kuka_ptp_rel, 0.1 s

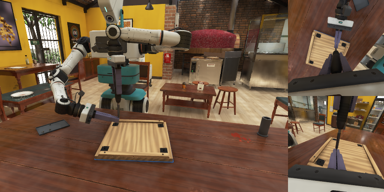R joints 51 12 -74 59 -51 64 -96, 412 134 77, -36 87 -33, 92 39 0, 2. L joints 95 39 -85 112 -83 97 23, 406 146 229, -1 2 -100, -77 -64 0, 30. Torso joints 369. Base. Camera 1078 443 440, -92 -23 -31, -24 97 1

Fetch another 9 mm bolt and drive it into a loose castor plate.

R: GRIP(0.4)
L: PTP_REL {A1 -0.05, A2 -0.16, A3 -0.04, A4 -0.29, A5 -0.09, A6 -0.04, A7 -0.14}
L: GRIP(0.0)
